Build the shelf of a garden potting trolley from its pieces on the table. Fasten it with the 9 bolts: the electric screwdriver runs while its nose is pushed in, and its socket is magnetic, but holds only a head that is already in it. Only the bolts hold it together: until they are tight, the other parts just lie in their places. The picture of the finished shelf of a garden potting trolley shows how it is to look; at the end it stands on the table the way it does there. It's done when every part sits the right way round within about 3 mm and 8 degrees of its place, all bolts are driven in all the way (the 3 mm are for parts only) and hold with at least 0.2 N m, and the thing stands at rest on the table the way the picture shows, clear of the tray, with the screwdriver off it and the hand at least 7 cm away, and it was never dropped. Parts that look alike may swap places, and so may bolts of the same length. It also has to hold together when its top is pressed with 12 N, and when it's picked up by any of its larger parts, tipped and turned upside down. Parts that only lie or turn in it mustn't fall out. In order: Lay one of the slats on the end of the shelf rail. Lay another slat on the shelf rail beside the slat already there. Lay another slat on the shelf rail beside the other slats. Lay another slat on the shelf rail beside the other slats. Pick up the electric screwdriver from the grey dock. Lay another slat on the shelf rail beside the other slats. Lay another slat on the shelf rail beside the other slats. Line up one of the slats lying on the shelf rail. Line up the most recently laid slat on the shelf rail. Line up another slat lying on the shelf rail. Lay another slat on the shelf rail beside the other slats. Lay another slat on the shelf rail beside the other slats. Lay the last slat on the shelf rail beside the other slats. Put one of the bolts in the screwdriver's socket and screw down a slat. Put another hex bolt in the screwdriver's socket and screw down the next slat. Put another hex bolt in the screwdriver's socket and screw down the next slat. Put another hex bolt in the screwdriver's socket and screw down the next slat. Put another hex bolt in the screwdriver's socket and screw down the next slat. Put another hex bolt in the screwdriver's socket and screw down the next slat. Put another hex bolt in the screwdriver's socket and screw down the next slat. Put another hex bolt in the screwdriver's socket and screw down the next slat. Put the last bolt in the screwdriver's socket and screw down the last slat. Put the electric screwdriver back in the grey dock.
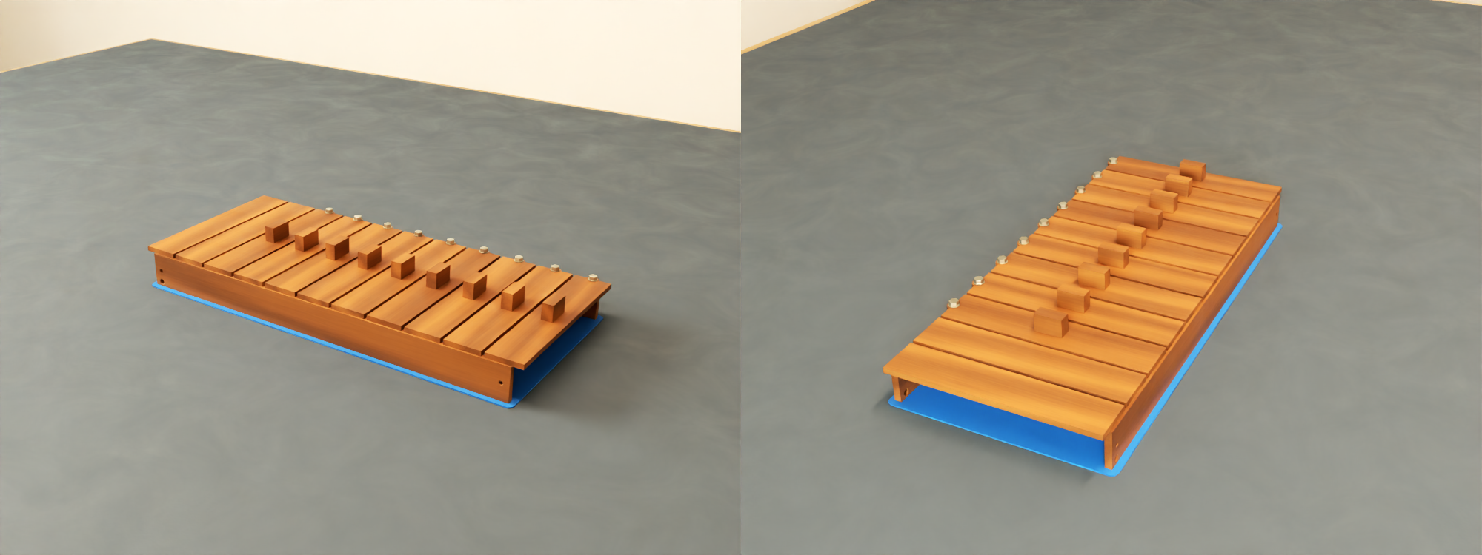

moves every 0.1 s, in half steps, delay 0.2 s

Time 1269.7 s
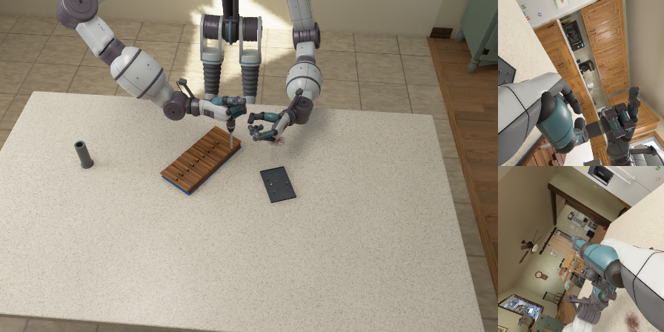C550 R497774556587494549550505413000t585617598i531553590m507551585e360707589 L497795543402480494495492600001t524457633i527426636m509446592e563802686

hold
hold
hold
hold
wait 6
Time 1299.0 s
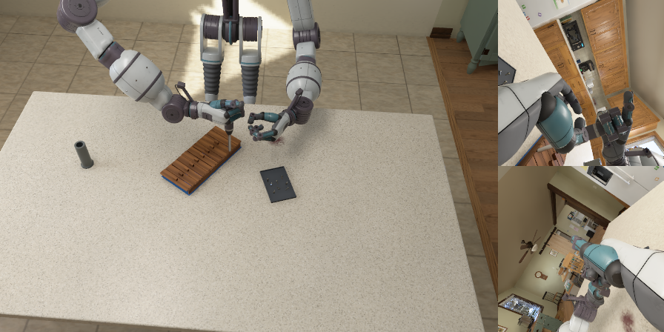C550 R495778556587494549550505413000t585617598i532553590m507551585e358712591 L497795543402480494495492600001t524457633i527426636m509446592e563802686

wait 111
R500502500502500500500
R500506500502500498500
R500508502
R500508502502500498500m501501496
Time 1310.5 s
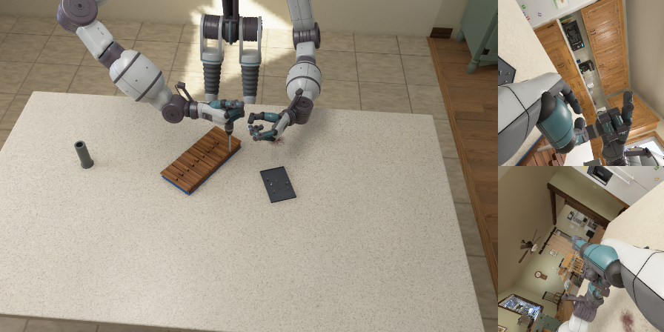C550 R495778556587494549550506413000t585617598i532553590m507551585e358712591 L497794543402480494495492600001t524457633i527426636m509446592e563802686

hold
hold
hold
L500500500500500498500t500498500i500503500
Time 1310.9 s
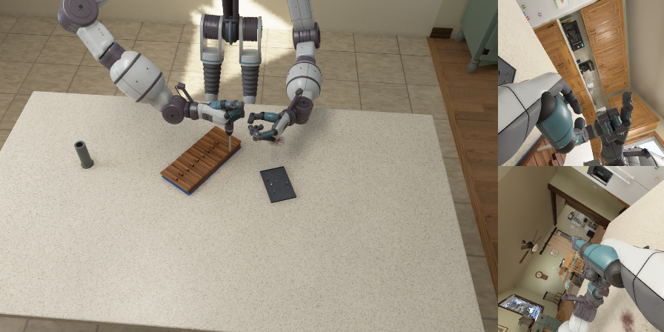C550 R495779556587494550550505413000t586617598i532553590m507550585e359713591 L497795543402480494495492600001t524457633i527426636m509446592e563802686

L498504502501498494500t500495500i501505500
R500504500 L496508504505496488500i501505500
L495514508508492479500t500496500i501505500
L493516513510488473500t500497500i500505500
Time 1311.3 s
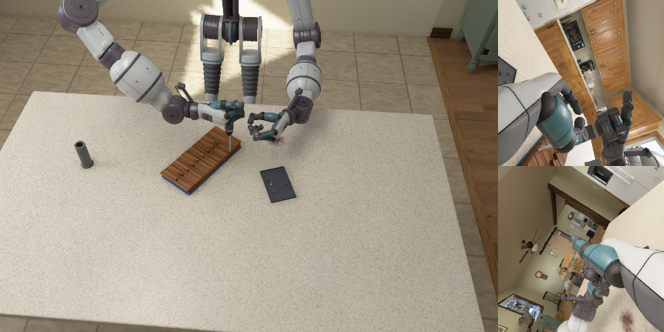C550 R495779556587494550550505413000t586617598i532553590m507550585e358713591 L497795544402482493495492600000t524455633i527428636m509446592e564802686

R500506500 L493516515510488471500t500496500
L493514515510490473500t500499499i500502499
L491514513510490475500t500498499i500502499m500500497e533484511
L489514513508490475500m500500496e459514534
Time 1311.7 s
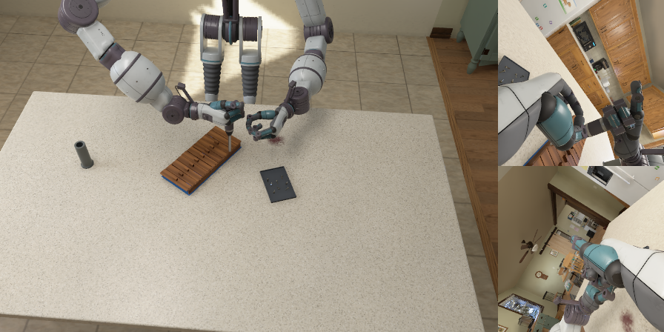C550 R495779556587494550550505413000t586617598i532553590m507550585e359713591 L495799546401501486486487598000t524451634i527434636m509446593e579797688

Rm500501496 L489514513510488473500i500502499
L487518515511488469500m500500497
L489522513511486467500
Ri500500496 L489524511513486465500e408524528
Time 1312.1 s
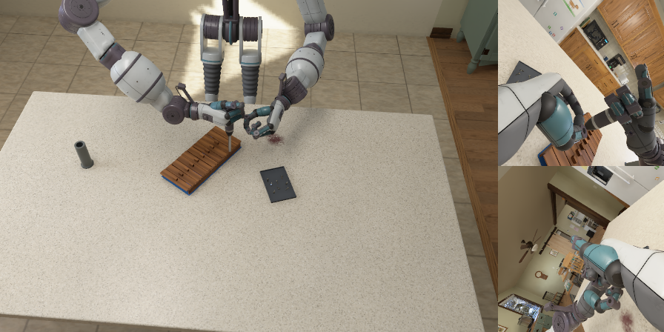C550 R495779556587494550550505413000t586617598i532553590m507550585e359712591 L493803548404521479475484596000t524451633i528434636m509446589e575797694

R500506500 L489524513513486465500e439514513
R500506500 L487522513513486465500e472506502
L485520513513488465500e487504491
L485520513513488465500e494504482
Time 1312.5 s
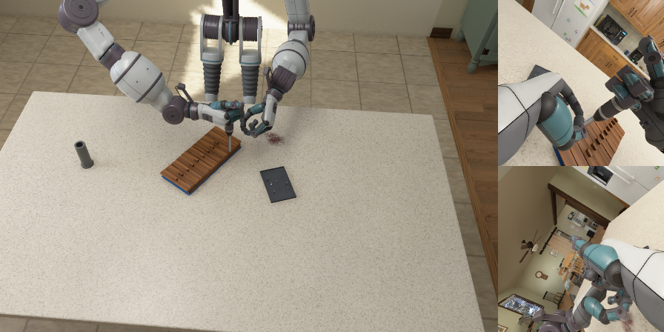C550 R495779556587494550550505413000t586617598i532553590m507550584e359713591 L491809551415545473461483591000t524451633i528434636m509446587e558802700

L485524515513486465500e502504476
L485522513513486465500e507504465
L485524513513488465500e495508460
L485524511513488465500e492508455
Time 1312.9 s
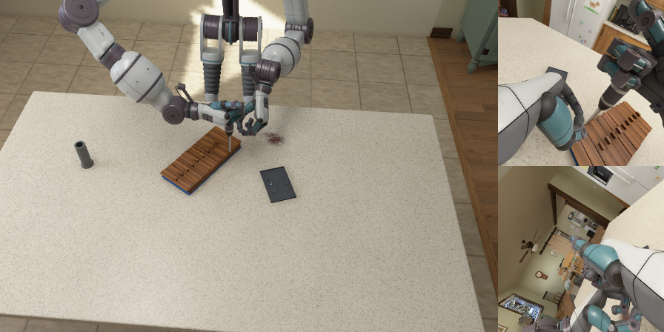C550 R495779556587494550550505413000t586617598i532553590m507550584e359713591 L489815555433567470448486584000t524451633i528434636m509446587e556803697

Rm500501495 L483526513513488465500e486508451
L483524511513488467500e483508447
R500508500 L483532511513490469500e486506449
L489536507510494477500e489504465
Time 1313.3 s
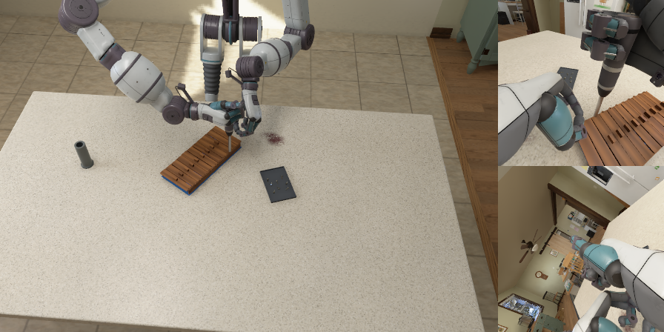C550 R495779556587494550550505413000t586617598i532553590m507550584e359713591 L487821558455584471437493577000t524451633i528434636m509446587e555804689

L494540502507496487500
L498540502
L498530500e504498502
R498506500 L500522502
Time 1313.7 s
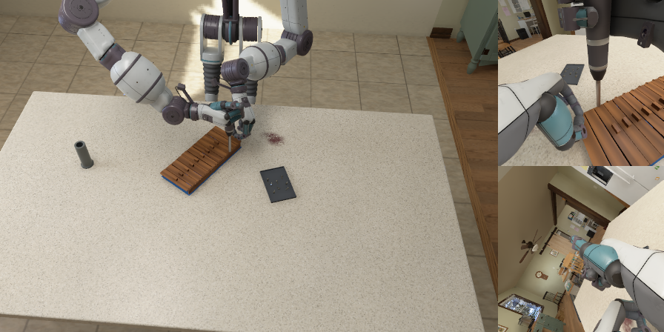C550 R495779556587493550550505414000t586617598i532553590m507550584e359713591 L486829560471592475431499573000t524451633i528434636m509446587e552805683

Ri500500496 L500512500
L498508500
hold
hold
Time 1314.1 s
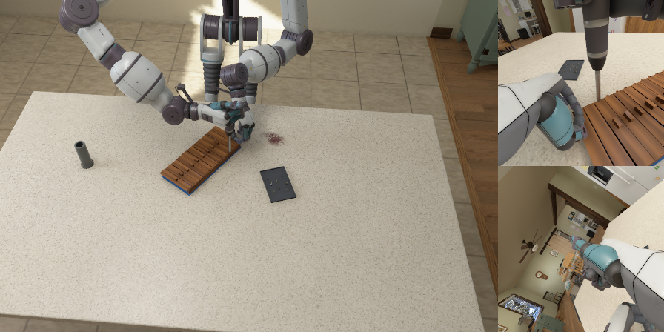C550 R495779556587494550550505413000t586617598i532553590m507550584e359713591 L486833560472593475431499573000t524450633i528434636m509446587e552805683

hold
hold
Ri500500496m500500496
hold
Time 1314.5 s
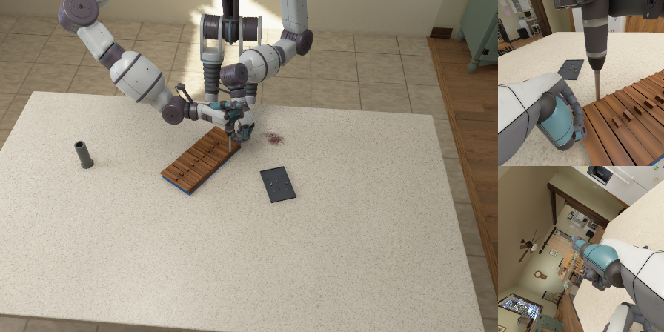C550 R495780556587494550550505413000t586616598i531552589m507550582e359713591 L485833560472593475431499573000t524450632i528435635m509446587e552805683

Ri501500497
Ri501500496m500501497
hold
hold
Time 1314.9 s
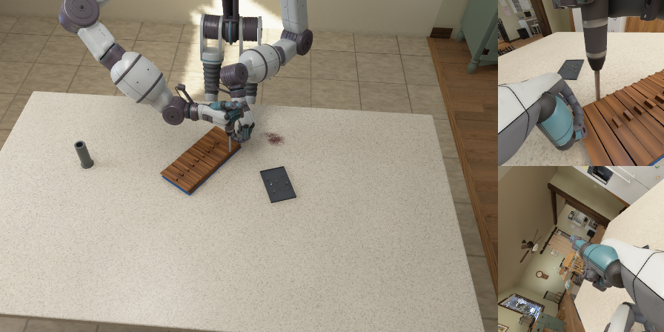C550 R495780556586493550550505414000t586616598i531551587m507549581e359713591 L485833560472593475431499573000t524450632i528435635m509446587e552805683

Ri500500496m500501496
hold
hold
Rm500501496
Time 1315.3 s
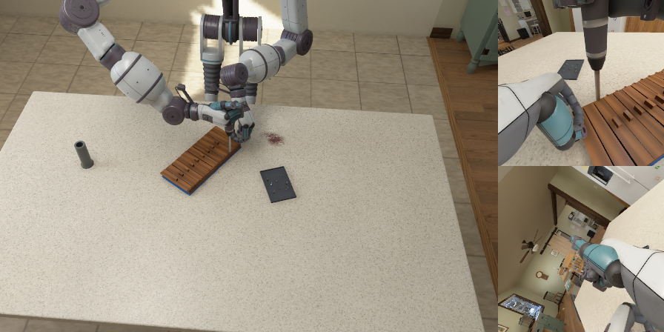C550 R495779556586493550550505414000t586616598i532550587m507549580e359713591 L485833560472593475431499573000t524449632i528435635m509446587e552805683

hold
hold
hold
hold
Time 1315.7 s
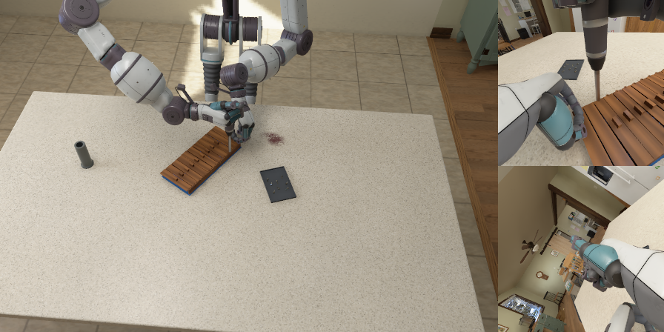C550 R495779556586493550550505414000t587616598i532550587m507548580e359713591 L485833560472593475431499573000t524449632i528435635m509446587e552805683

hold
hold
hold
hold
